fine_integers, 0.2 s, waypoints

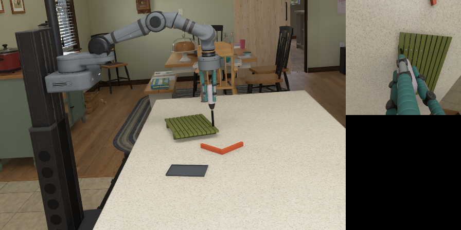R 713 -29 177, 0 0 -100, -45 -89 0, 33. Base. Camera 703 -1901 631, -9 96 -27, 99 7 -8
71259,-2878,17742,30545,-7331,58,3336,0,0,0

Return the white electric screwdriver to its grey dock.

71273,-2882,16944,30546,-7315,4,0,-15,11,0
